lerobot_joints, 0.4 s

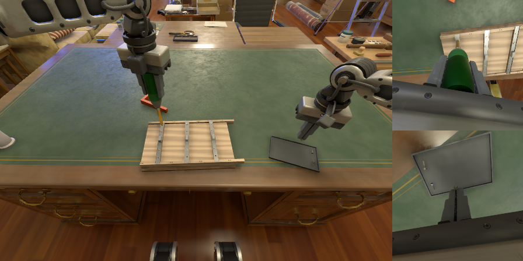R joints 67 64 -75 99 -99 86 -126, 435 -337 63, -1 1 -100, 36 93 1, 2. L joints 101 28 -98 83 -80 88 36, 500 120 183, 0 -1 -100, -31 -95 1, 37. Torso joints 356. Base. Head 0 50. Camera 117 0 465, 64 0 -77, 0 -100 0
{"right_j1.pos": 66.8, "right_j2.pos": 64.3, "right_j3.pos": -74.7, "right_j4.pos": 98.6, "right_j5.pos": -99.5, "right_j6.pos": 85.9, "right_j7.pos": -125.7, "right_grip.pos": 1, "left_j1.pos": 100.7, "left_j2.pos": 28.0, "left_j3.pos": -98.1, "left_j4.pos": 83.4, "left_j5.pos": -79.9, "left_j6.pos": 88.1, "left_j7.pos": 36.3, "left_grip.pos": 34, "t1.pos": 356.0, "forward.pos": 0.0, "left.pos": 0.0, "turn_left.pos": 0.0, "pan.pos": -0.1, "tilt.pos": 50.0}

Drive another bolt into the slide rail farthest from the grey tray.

{"right_j1.pos": 67.2, "right_j2.pos": 57.7, "right_j3.pos": -72.1, "right_j4.pos": 97.8, "right_j5.pos": -92.2, "right_j6.pos": 88.8, "right_j7.pos": -110.0, "right_grip.pos": 0, "left_j1.pos": 100.8, "left_j2.pos": 28.1, "left_j3.pos": -98.0, "left_j4.pos": 83.7, "left_j5.pos": -79.9, "left_j6.pos": 88.1, "left_j7.pos": 36.5, "left_grip.pos": 0, "t1.pos": 356.1, "forward.pos": 0.0, "left.pos": 0.0, "turn_left.pos": 0.0, "pan.pos": 0.0, "tilt.pos": 50.0}
